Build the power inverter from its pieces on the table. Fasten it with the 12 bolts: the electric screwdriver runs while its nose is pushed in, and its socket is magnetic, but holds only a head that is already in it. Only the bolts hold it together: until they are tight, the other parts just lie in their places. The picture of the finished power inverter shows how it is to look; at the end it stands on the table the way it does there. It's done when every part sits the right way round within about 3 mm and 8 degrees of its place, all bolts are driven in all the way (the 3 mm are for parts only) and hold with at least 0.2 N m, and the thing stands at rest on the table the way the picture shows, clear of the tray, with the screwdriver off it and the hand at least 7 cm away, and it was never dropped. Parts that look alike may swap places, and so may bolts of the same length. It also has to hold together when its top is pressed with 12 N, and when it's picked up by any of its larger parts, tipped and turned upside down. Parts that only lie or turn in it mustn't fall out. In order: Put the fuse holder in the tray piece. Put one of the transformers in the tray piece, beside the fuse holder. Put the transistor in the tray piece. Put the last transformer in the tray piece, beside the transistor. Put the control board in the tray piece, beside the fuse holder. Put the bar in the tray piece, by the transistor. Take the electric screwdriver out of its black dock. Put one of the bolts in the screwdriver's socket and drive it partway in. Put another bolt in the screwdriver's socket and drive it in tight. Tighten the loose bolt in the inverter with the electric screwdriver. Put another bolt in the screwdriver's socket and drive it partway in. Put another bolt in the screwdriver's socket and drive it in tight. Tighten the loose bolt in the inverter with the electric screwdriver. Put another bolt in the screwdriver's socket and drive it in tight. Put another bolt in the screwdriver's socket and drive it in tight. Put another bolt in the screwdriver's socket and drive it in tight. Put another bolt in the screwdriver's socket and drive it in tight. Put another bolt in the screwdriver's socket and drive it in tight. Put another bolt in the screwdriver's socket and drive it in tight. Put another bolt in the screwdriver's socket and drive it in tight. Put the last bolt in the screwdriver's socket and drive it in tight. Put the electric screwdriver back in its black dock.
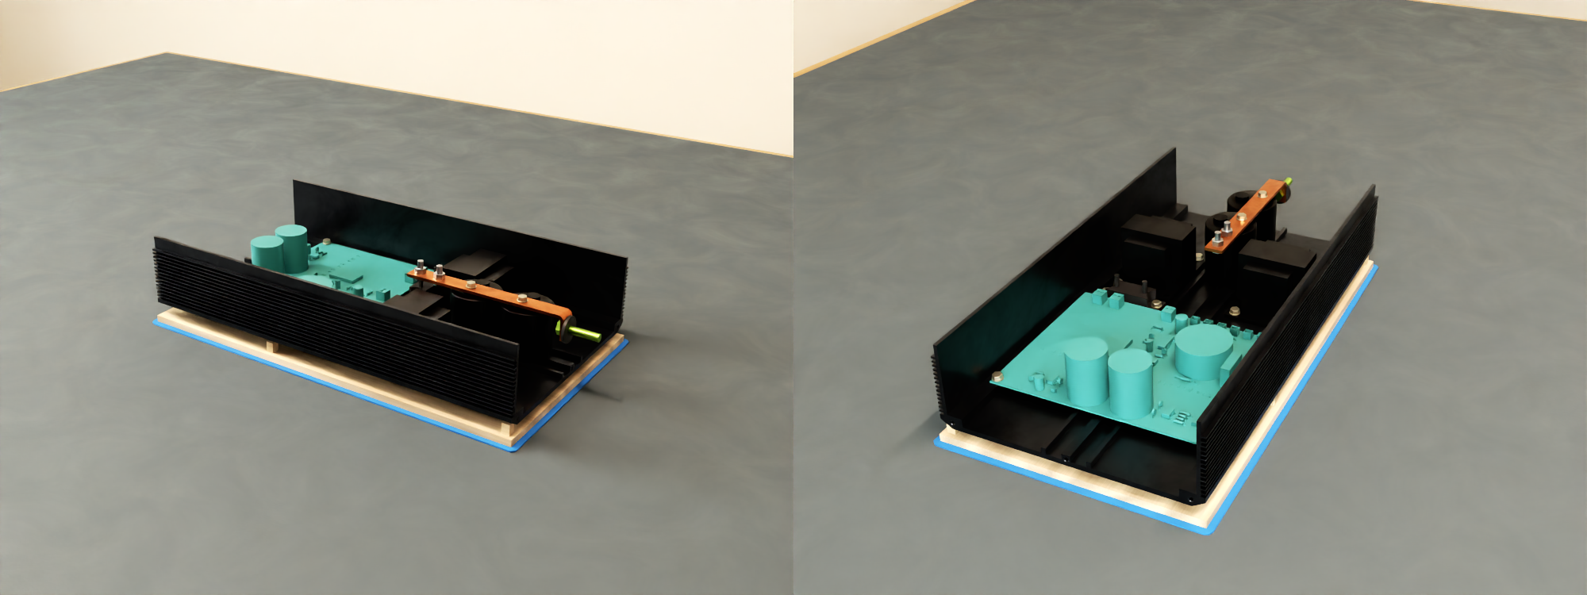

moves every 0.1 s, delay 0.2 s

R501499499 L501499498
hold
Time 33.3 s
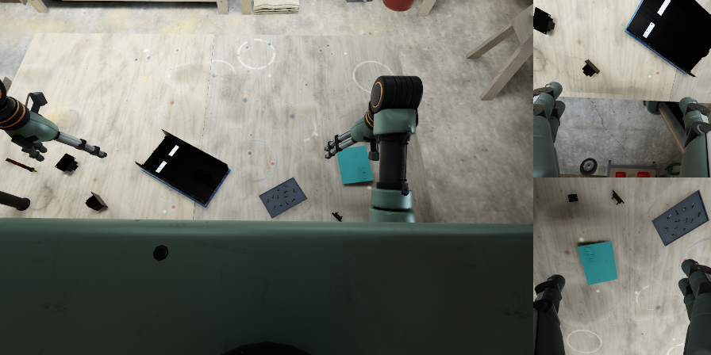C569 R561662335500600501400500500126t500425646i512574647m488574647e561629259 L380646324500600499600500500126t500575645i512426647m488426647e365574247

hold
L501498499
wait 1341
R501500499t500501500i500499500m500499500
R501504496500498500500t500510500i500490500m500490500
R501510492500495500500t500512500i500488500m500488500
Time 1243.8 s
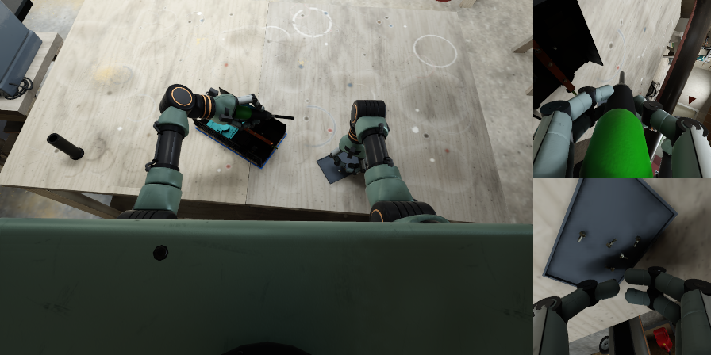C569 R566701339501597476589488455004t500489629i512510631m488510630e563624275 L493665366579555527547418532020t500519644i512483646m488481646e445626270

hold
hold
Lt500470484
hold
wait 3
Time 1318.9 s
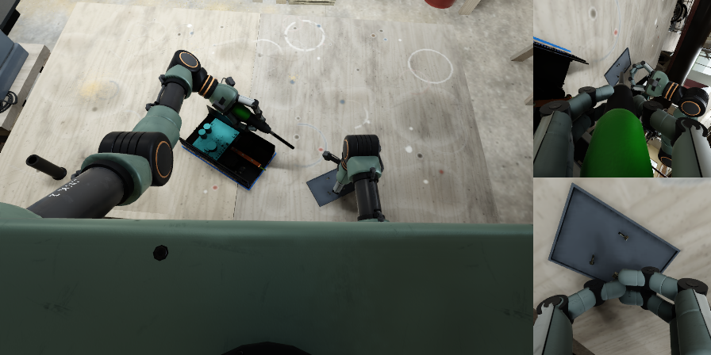C569 R561700326508600500552496585000t500495628i512504630m488504630e556631246 L493665360578555470558419502020t500519644i512483646m488481646e445607301

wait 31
Lm500528486
hold
hold
hold
hold
hold
hold
hold
hold
hold
hold
hold
hold
hold
R499498500500501501500
R494497503498503504500
R487496508494506509500
R477493515490511516500
R469490521486516522500
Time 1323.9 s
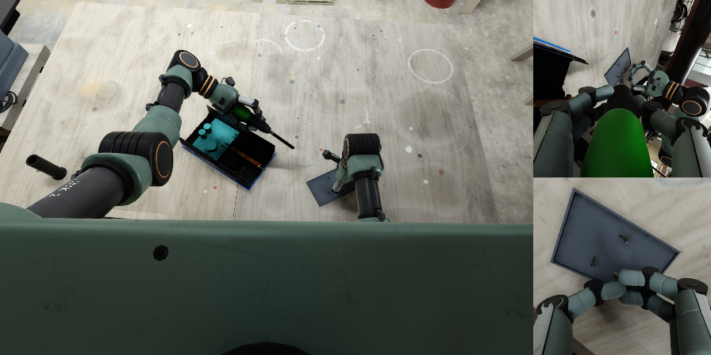C569 R559699327503600497555500583000t500495628i512504630m488504630e557630251 L493665360578555471558418502020t500519644i512483646m488481646e445607301

R463489525482519526500
R462488525480520526500
R464489523481520524500m500498499
R470491518483517520500t500502499i500498499
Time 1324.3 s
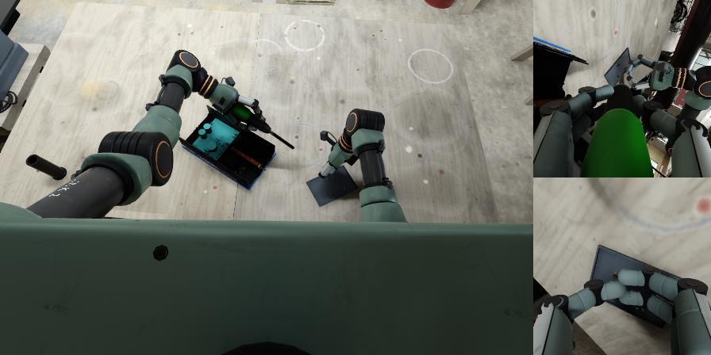C569 R544696336469592478567538564000t500495628i512504630m488504630e562625272 L493665360578555471558419502020t500519644i512483646m488481646e445607301

R479493512488513514500t500503499m500497499 Lt500471485
R487494507493508509500t500503498m500497498
R494497502497504504500t500504498i500497499m500496498
hold
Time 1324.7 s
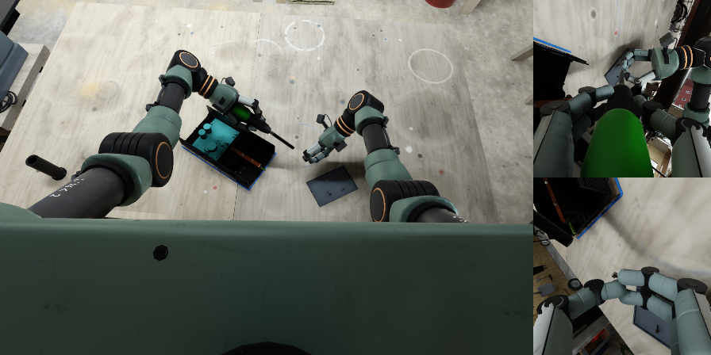C569 R532693343441575470565566537000t500495629i512504630m488503630e564618286 L493665359578555471558419503020t500519644i512483646m488481646e445607300

R500499498t500504497i500496498
Ri500497498
hold
Ri500496498
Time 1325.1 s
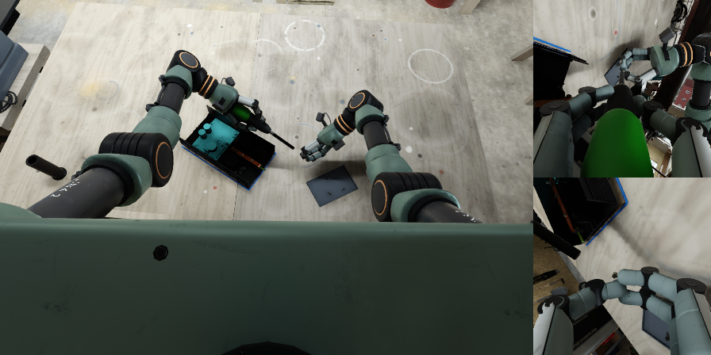C569 R531692343439573470565568535000t500496629i512504630m488503630e564618287 L493665360578555470558419502020t500519644i512483646m488481646e445607301

Rt500505497
hold
hold
Rt500504497i500497498
hold
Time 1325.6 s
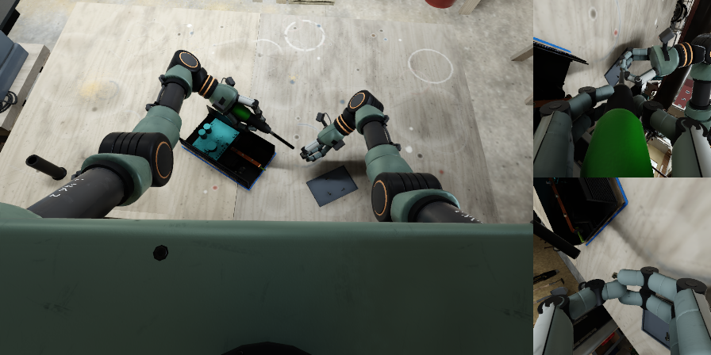C569 R531692343439573470565568535000t500496628i512504630m488503630e564618287 L493665360578555470558419502020t500519644i512483646m488481646e445607301

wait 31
Lt500471486
hold
hold
hold
hold
hold
hold
hold
hold
hold
hold
hold
hold
hold
hold
hold
hold
hold
hold
hold
hold
hold
hold
hold
hold
hold
hold
hold
hold
R499498499
R497496499499501500500 L500498498501501500500
R494493500498502499500 L500498498502501499500
R490491501498503499500 L500498498502501499500
R487489503497503498500 L499498498502501499500
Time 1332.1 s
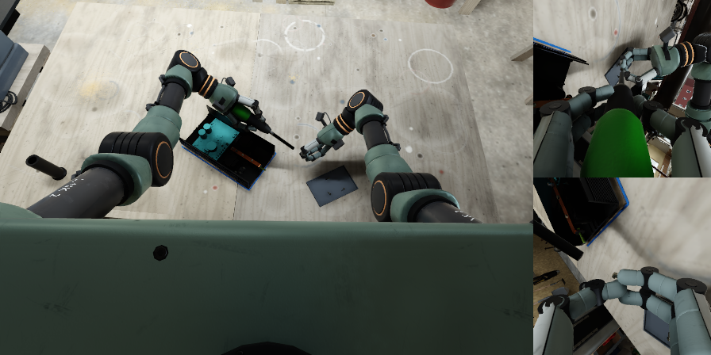C569 R530691344439573469565568533000t500496628i512504630m488503630e563618287 L493665360578555470557418501020t500519645i512483646m488481646e445607300

R489490502497503498500 L499497498502501499500
R491492502 L499498498502501500500
R494495500
R496495500
